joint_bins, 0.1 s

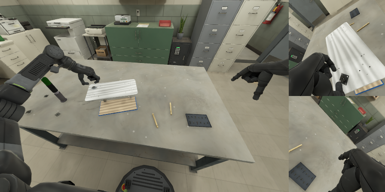R joints 79 72 -48 106 83 -83 16, 472 -360 1092, 1 0 -100, 97 26 1, 71, tips 15 -12 123, 15 105 124, 6 43 74, -10 40 66, -21 39 60. L joints 77 61 -58 66 108 -84 -61, 524 413 978, 0 0 -100, -43 90 0, 17, tips 17 -24 107, 17 -69 108, 7 -44 74, -10 -40 66, -21 -39 59. Torso joints 275. Base. Head 9 43. Camera 101 12 1366, 68 11 -72, 15 -99 -1

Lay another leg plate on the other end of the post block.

129 128 128 128 128 127 128 190 128 128 128 128 128 128 128 128 128 128 128 128 128 128 128 122 126 140 128 122 124 129 47 128 128 128 128 128 128 128 128 128 128 128 128 128 128 128 127 128 128 128 128 128
